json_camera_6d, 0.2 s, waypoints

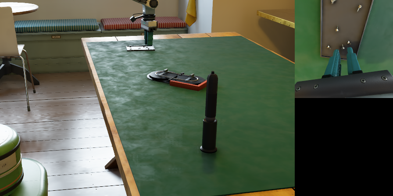R 7 -299 2435, -1 94 34, -44 -31 84, 19. Base. Camera 578, 0 -94 -34
{"arm": {"position": [0.007, -0.299, 2.435], "rotation": [-0.898, 0.145, -0.415, -0.440, -0.308, 0.843], "gripper": 0.019}, "base": [0.000, 0.000, 0.000]}

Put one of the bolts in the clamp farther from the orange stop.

{"arm": {"position": [0.008, -0.297, 2.435], "rotation": [-0.898, 0.145, -0.415, -0.440, -0.308, 0.844], "gripper": 0.012}, "base": [0.000, 0.000, 0.000]}
